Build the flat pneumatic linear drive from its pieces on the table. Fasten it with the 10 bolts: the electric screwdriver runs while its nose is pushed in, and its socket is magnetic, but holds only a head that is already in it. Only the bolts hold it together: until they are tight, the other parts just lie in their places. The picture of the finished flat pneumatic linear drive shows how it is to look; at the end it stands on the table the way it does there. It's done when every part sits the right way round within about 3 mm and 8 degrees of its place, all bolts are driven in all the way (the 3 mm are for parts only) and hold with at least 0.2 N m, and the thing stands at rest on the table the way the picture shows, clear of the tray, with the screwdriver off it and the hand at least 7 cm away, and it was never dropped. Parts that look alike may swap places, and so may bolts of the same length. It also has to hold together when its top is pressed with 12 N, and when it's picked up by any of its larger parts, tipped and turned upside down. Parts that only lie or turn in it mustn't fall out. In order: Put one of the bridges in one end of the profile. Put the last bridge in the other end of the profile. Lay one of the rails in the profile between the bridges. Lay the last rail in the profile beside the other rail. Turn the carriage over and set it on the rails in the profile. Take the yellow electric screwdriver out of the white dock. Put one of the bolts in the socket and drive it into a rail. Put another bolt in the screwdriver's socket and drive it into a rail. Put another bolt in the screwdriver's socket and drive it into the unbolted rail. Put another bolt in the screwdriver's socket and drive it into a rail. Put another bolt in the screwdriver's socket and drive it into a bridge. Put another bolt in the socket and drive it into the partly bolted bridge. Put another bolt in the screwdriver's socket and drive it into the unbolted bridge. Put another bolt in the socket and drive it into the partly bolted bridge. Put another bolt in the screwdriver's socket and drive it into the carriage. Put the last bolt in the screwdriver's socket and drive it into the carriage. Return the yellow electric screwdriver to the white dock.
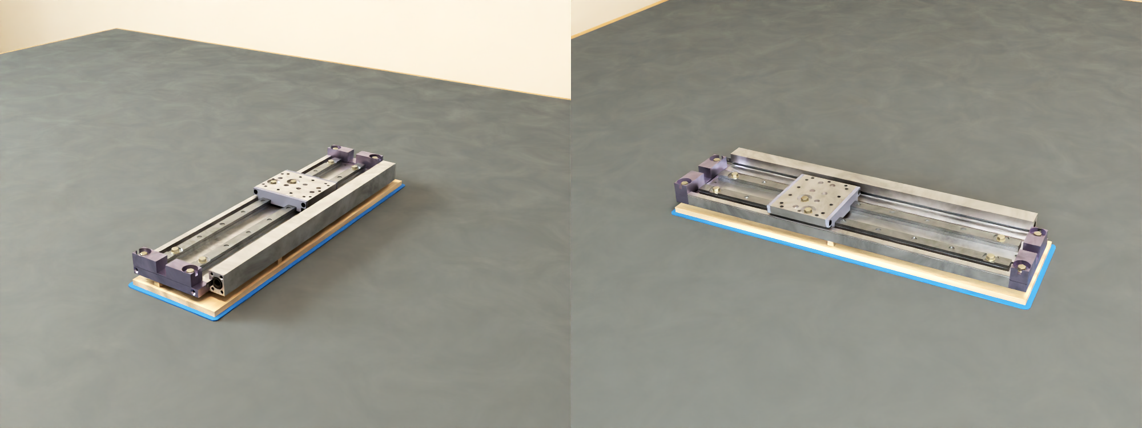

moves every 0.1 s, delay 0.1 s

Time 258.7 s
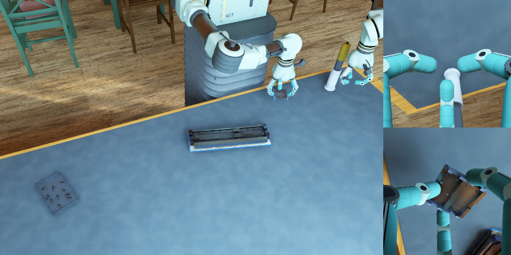C547 R594729520508600504486506401043t500482642i534514646m468512646e529659484 L659711513500600500409500458028t500522632i519489632m481489632e678627577

R495497488506539496500i473495491
R495498488507539496500
R495498488508539496500m527496491 L498498500500499500500
R495498488509539497500 L496498499500495501500
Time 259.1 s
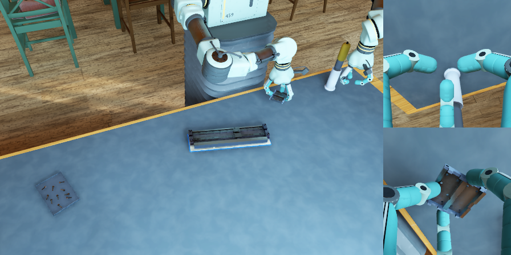C547 R592728515515599507441515421043t500482642i534514646m468512646e521667482 L659711514500600500409500458028t500522632i519489632m481489632e678627577

R495497488509539497500 L492498498500490502500t500501500i501500500
R495497488510539498500 L486499495499482504500
R494497488511538498500 L481500493499475506500m499499500
R495497487511538498500m527497491e480524505 L475500491499469508500
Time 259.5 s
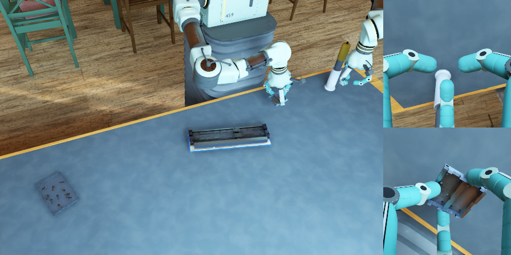C547 R591728511523597510411525461043t500482642i534514646m468512646e513674482 L656711512496600499417496444029t500523632i519489632m481489632e678628577

R495497487512538498500 L473500491500466509500t500501500i501499500m498499500
R495497487513538499500 L471499490501464509500
R495497487514537499500 L472500490501464510500t500501500i502499500
R496497487514537499500 L473500489502463510500
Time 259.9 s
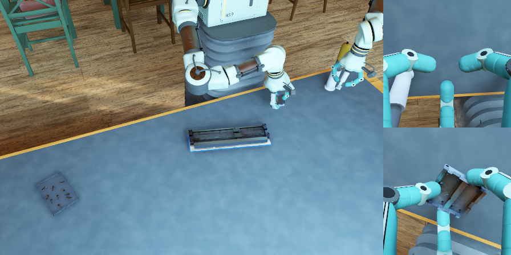C547 R590727506530595512405529511043t500482642i534514646m468512646e505682484 L646712508487599496449490415031t500524632i520488632m480488632e678631574

R497497488515537499500 L474501489503464511500t500501500m499500500
R496497488516537500500 L474500489505464511500
R495497488516536500500 L474499489505464512500t500502500i501499500m499499500
R495498488517536501500 L473499489506464512500e497509490
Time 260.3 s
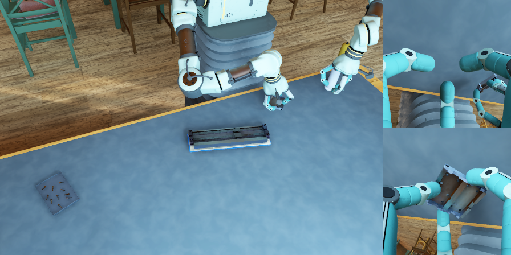C547 R589726501537592515421522558043t500482642i534514646m468512646e500689486 L637712504476597492493490401033t500524632i521488632m479488632e677636572

R496498488518536501500e493522512 L472499490507465512500m499499500
R496497488518535501500 L472500489508466513500i501500500
R496497488519535501500 L472502490509466513500t500501500i501500500m499499500
R496496488519534501500 L472501489510466514500
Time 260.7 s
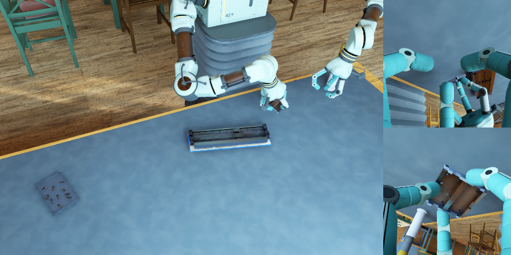C547 R588726496543588517455504589043t500483642i534514646m468512646e497697490 L627712499466593488537501407036t500526632i522487632m478487632e677639569

R495497488520534501500i473495491 L471500489511466514500t500501500i501499500m499500500
R495497489521534502500t500503499 L472500490512467514500
R495497489522534502500e495510508 L473500490512467514500t500501500i501499500m498500500e495510489
R495497489523533503500e494506504 L473500490513468514500
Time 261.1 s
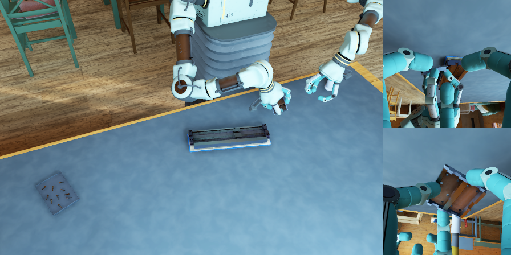C547 R587725492550584520497479598043t500483642i534514646m468512646e495703495 L617713495456588484570523432038t500527632i523486632m477487632e675644566

R495497488523532503500 L473500490514468515500t500502500i501499500m499499500
R495497488523532503500 L473500489515469516500
R496497488524532503500 L473500489516470516500i501499500m499499500
R496497488525531503500 L472500489517470516500i501500500
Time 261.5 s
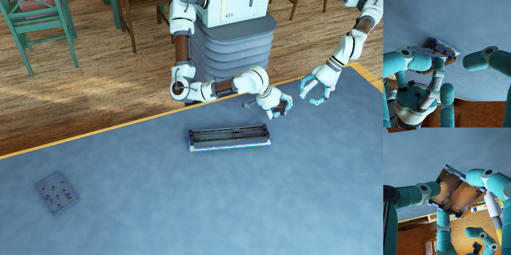C547 R585724487556580522536452580043t500483642i534514646m468512646e493706497 L607713491447582480583546470041t500529632i524485632m476486632e674648562

R495497488525530503500e498505505 L472501490517471516500t500501500i501500500
R495497489523528503500 L474501491516474515500i501500500
R495498491520524503500i472495491 L477501493514478513500
R497499494515518502500 L483500495511483510500
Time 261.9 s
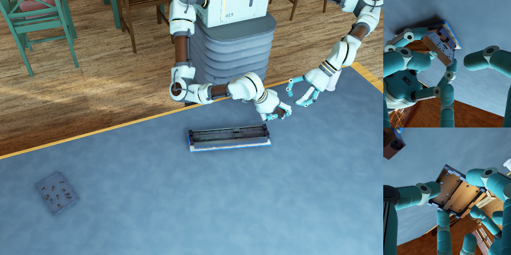C547 R584724483562575524562435544043t500483642i534514646m468512646e492709499 L597714487439576477576564511043t500530632i525485633m475485632e671652558

R499499497510511501500i472496491 L489499497507489507500
R499499499m527497491 L494499499
R499498500501502500500 L498499500501498501500
hold
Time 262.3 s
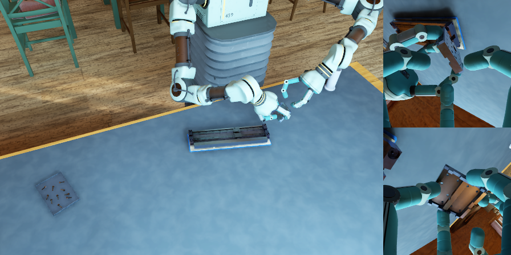C547 R584724481564573525567431527043t500483642i534514646m468512646e493711501 L593714485436573476568568526043t500530632i526485633m475485632e670655557

L499498501500500500500
R499499501500500500500
Rt500502499
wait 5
Rm528498491
hold
hold
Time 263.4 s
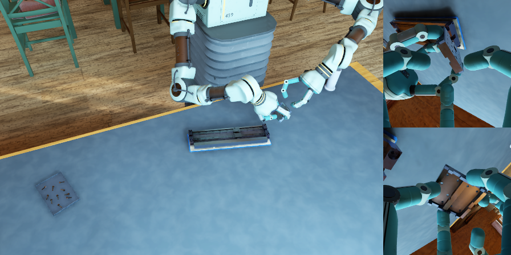C547 R584724481564573524568432527043t500483642i534514646m468512646e493711501 L593714485436573476568568526043t500530632i526485633m475485632e670655557

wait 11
L499500501
Rt500501499 L496502499
L493506498t500499501i499500500
L488510496499501500500t500497499i496502498m504502498
L485513495t500494498i493504497m507504497
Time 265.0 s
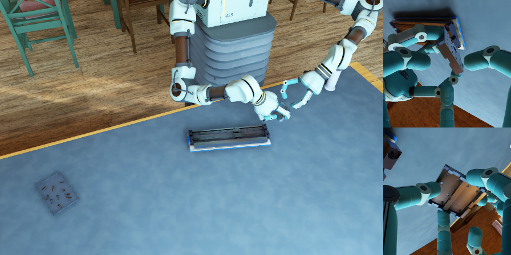C547 R584724481564573524568432527043t500483642i534514646m468512646e493711501 L593715485436573476568569526043t500529632i526485633m475485632e669656556

L484513495t500492497i490506495m510506495
L488510496i493504497m507504497
L492507498t500504502i505498503m495497503
Rt500501500 L495504499t500506503i507496504
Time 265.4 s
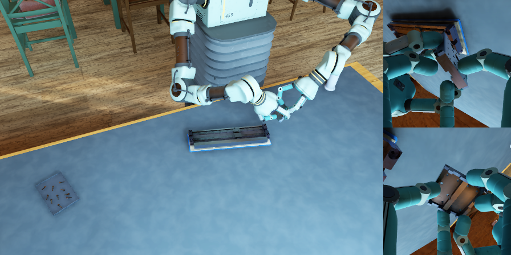C547 R584724481564573524568432527043t500482642i534514646m468512646e493711501 L588720483436573476568569525024t500521630i516490628m484490628e666659552

Lm493496504
L497500501t500499501i503499502m497499503
L499501501t500494499i498502500m501502500
L500502502t500491496i493505497m506505497
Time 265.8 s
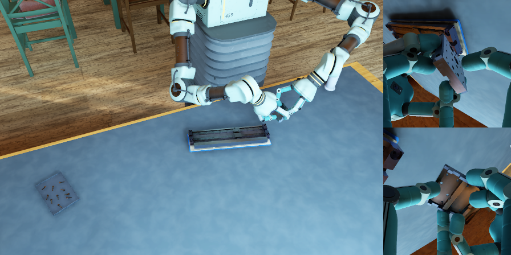C547 R583724481564573524568431527043t500482642i534514646m468512646e492711502 L587721482436572475568569525032t500527633i519488631m481488631e666660552

L501502502t500488494i488508493m511508493
Lt500488494i486509491m513509491
Lt500491497i489507494m511507494
Ri472496491 L499498501t500493498i492505496m508505496
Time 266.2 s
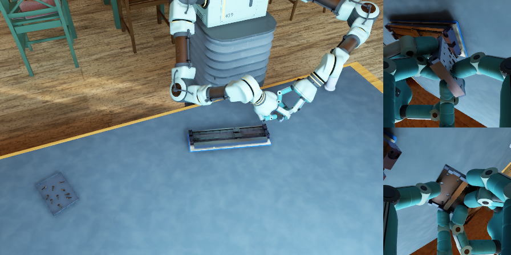C547 R584724481564573525568431527043t500483642i534514646m468512646e493711501 L587722483436573476568569525007t500514627i509495626m491495626e666660552

Lt500492498i493505496m507505497
Lt500491497i492506495m508505496
Lt500490496i491506493m509506494
R500499501 Lt500489495i490507492m510507493
Lt500489494i489508491m510508492
hold
Lm510508491
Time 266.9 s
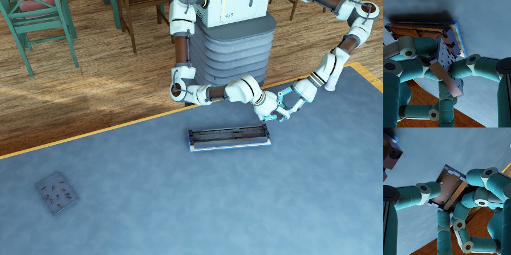C547 R583724481564573524568432527043t500483642i534514646m468512646e492711501 L588722483436573476568569525002t500512630i506495629m494495628e666660552

hold
Ri472497491
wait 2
Ri475493492m525495492
Rt500501500i489497498m511498498
Rt500499500i500501500m500501500
Rt500498500i501502500m499502500
Rt500497500i502502500m498502500
Rt500496501i502503500m497503500
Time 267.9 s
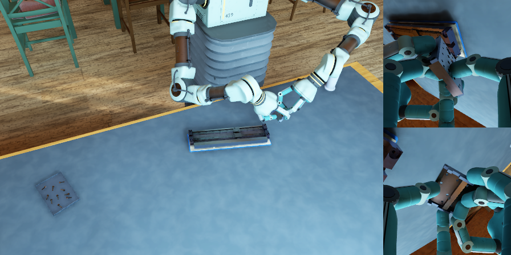C547 R583724481564573524568432527046t500482642i536514646m466512646e492711501 L588722483436573476568569525002t500512630i506495629m494495628e666660552

Rt500483503i506507500m495506500
Rt500477504i504507500m497507500 Li490507491
Rt500475504i501504500m500504500
Rt500489502i497501500m502502500 Lm510509490
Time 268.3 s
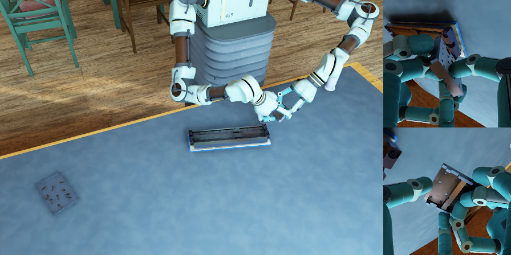C547 R584724481564573524568432527064t500467645i540520646m462518646e493711501 L587722483436573476568569525002t500512630i506495629m494495629e666660552

Rt500499501i495499501
Rt500504500
Lt500489492i490507492m510509489
hold
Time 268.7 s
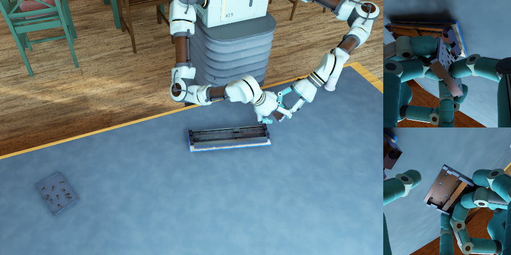C547 R584724481564573524568432527068t500458647i537521647m464520646e493711501 L587722483436573476568569525002t500512630i506495629m494495629e666660552

hold
R498498500 Li491507493
R497496500i499500499m500501500
R494492499
R490488497t500498500i500501499m499501500 Li491506493m511510488
R485483495 Li491506494
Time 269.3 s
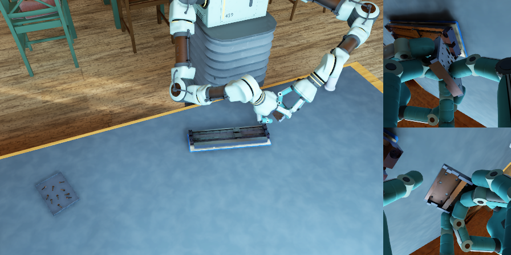C547 R583723481564573524568432527067t500459646i536520646m464521646e492710501 L587722483436573476568569525002t500512630i506495629m494495629e666660552

R482479494t500498500i501502500m499501500
R482478494i501502500m499502500
R485482495t500499500i501501500m499501500 Li490507491m510509489
R490488498
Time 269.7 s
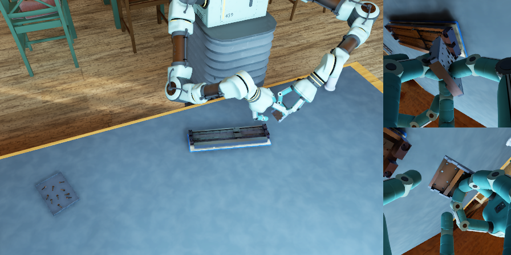C547 R577717479564573524568432527070t500457646i537522646m462522646e488707498 L587722483436573476568569525002t500512630i506495629m494495629e666660552

hold
hold
Lt500488492i490507492m511510488
hold
hold
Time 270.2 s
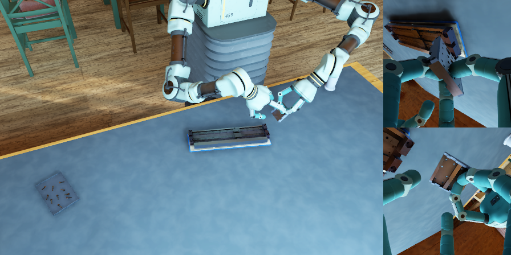C547 R575714478564573524568431527071t500456646i537522646m462522646e486706497 L587722483436573476568569525002t500511630i506495629m494495629e666660552

Lt500488491
Li491506493m511510487
hold
Lt500488492i490507491m510510489
hold
Lt500488491i491506492m510510488
hold
Li491506493
Lt500488492i490507491m510510489
hold
Lt500488491i491506492m510511487
Li491506493
hold
Li490507491m510510489
hold
Li491506493m510511487
hold
Li490507491m510510489
hold
Li491506493m510511487
hold
Li490507491m510510489
hold
Li491506493m510511487
Li491506494
Li490507491m510511489
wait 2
Li492505494m510511487
hold
Li490507490m510511488
hold
Lt500488492
Lt500488491i492505495m510512487
hold
Lt500488492i490507491m510511489
hold
